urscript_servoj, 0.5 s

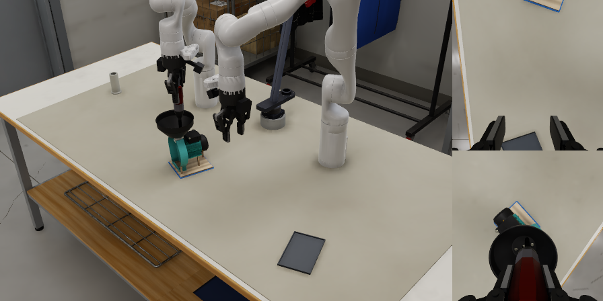R joints 21 30 -30 72 14 81 70, 453 -15 303, 0 2 -100, 87 50 1, 30. L joints -27 25 -53 91 21 74 60, 472 260 280, 0 0 -100, -100 0 0, 51. Camera 1416 1238 1095, -57 -61 -54, -71 70 -4
servoj([0.3720, 0.5191, -0.5160, 1.2498, 0.2438, 1.4189, 1.2303]) # right
rq_move(165) # right
servoj([-0.4631, 0.4290, -0.9252, 1.5897, 0.3586, 1.2990, 1.0528]) # left
rq_move(104) # left

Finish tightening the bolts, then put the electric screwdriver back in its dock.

servoj([0.3697, 0.5207, -0.5156, 1.2608, 0.2441, 1.4064, 1.2294]) # right
rq_move(198) # right
